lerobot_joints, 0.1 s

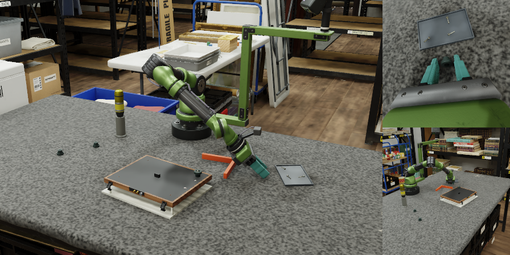R joints 6 63 60 110 -22 26 101, 237 392 19, -32 62 -72, 89 46 0, 38. Camera 1615 794 731, -84 -41 -36, -44 90 1
{"j1.pos": 5.6, "j2.pos": 62.5, "j3.pos": 60.0, "j4.pos": 110.1, "j5.pos": -21.8, "j6.pos": 26.5, "j7.pos": 101.0, "grip.pos": 41}

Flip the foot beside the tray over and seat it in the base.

{"j1.pos": 6.0, "j2.pos": 63.1, "j3.pos": 60.1, "j4.pos": 110.3, "j5.pos": -21.7, "j6.pos": 26.2, "j7.pos": 100.7, "grip.pos": 0}
